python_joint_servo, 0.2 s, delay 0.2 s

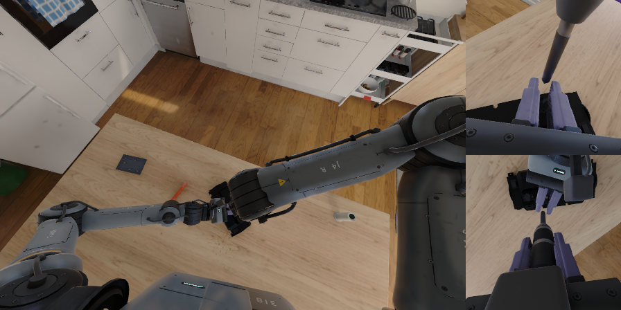R joints 102 8 -108 130 -70 -1 77, 263 -17 271, 0 0 -100, 73 69 0, 30. L joints 18 51 -82 121 -4 -17 -151, 258 -2 118, 25 -79 -56, -95 -32 1, 16. Torso joints 669. Base. Head 10 68. Camera 216 10 857, 37 7 -93, 18 -98 0
right.servo_j([1.785, 0.134, -1.877, 2.275, -1.220, -0.015, 1.349])
right.gripper.move(0.030)
left.servo_j([0.316, 0.887, -1.424, 2.104, -0.073, -0.302, -2.634])
left.gripper.move(0.016)
torso.move(0.669)
base.move(0.000, 0.000, 0.000)
head.move(0.176, 1.185)

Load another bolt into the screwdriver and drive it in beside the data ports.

right.servo_j([1.787, 0.134, -1.875, 2.276, -1.220, -0.013, 1.350])
right.gripper.move(0.001)
left.servo_j([0.314, 0.893, -1.424, 2.106, -0.072, -0.299, -2.636])
left.gripper.move(0.011)
head.move(0.179, 1.186)
